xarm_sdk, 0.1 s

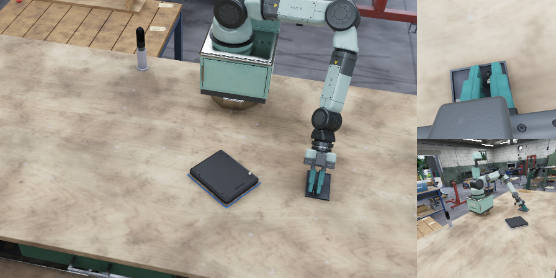R 437 327 21, 68 -1 -73, -2 -100 0, 14. Camera 1547 169 1249, -71 -12 -69, -20 98 3
arm.set_servo_cartesian([437.2, 326.9, 21.3, -179.7, -43.1, -1.2])
arm.set_gripper_position(129)

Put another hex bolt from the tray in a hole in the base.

arm.set_servo_cartesian([437.0, 327.0, 19.6, -179.7, -43.1, -1.2])
arm.set_gripper_position(84)
